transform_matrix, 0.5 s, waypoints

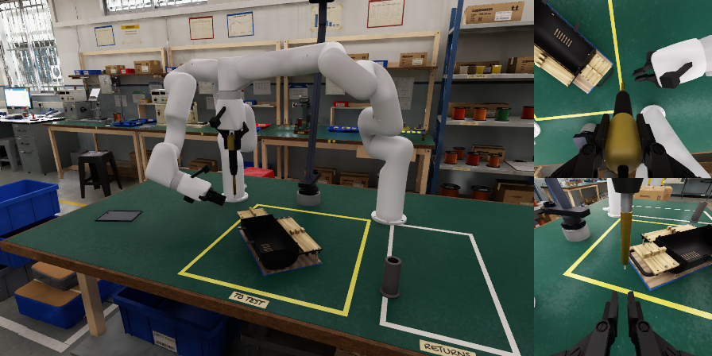R 296 -269 88, -28 86 -43, 95 31 0, 12. L 279 -206 303, 1 0 -100, -12 -99 0, 34. Camera 1280 342 530, -88 -37 -30, -38 92 -2
right matrix: -0.133 0.951 -0.280 0.296 0.407 0.310 0.859 -0.269 0.904 0.001 -0.428 0.088; gripper: 0.012
left matrix: 0.993 -0.117 0.006 0.279 -0.117 -0.993 -0.004 -0.206 0.007 0.003 -1.000 0.303; gripper: 0.034

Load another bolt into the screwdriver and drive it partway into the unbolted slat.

right matrix: -0.076 0.989 -0.126 0.324 0.541 0.147 0.828 -0.382 0.837 -0.005 -0.547 0.090; gripper: 0.009
left matrix: 0.953 0.303 0.008 0.277 0.303 -0.953 0.002 -0.114 0.008 0.001 -1.000 0.301; gripper: 0.000
